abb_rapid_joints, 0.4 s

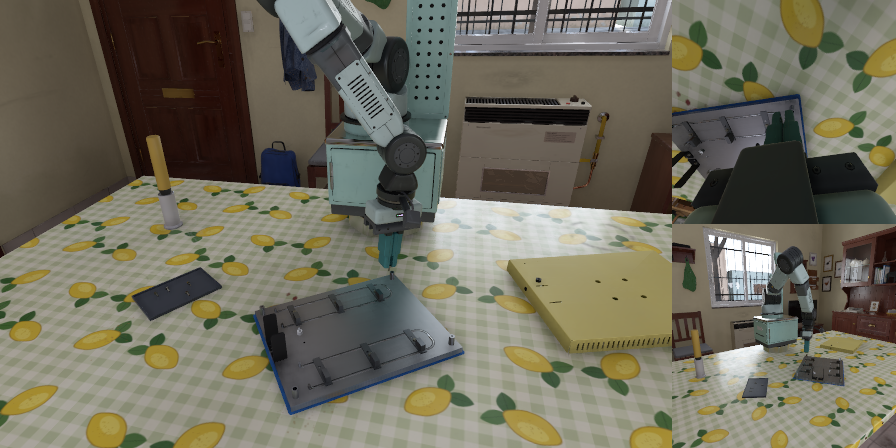R joints 19 57 40 141 76 -39 77, 278 46 820, 2 -8 -100, -60 79 -8, 5. Camera 1001 154 1282, -85 -25 -46, -26 96 -4
MoveAbsJ [18.6,57.0,40.4,140.7,75.8,-39.1,76.7], vmax, fine, tool0;
g_MoveTo 5.2;

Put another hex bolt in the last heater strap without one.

MoveAbsJ [5.3,57.8,36.1,129.7,89.8,-53.9,70.1], vmax, fine, tool0;
g_MoveTo 0.0;
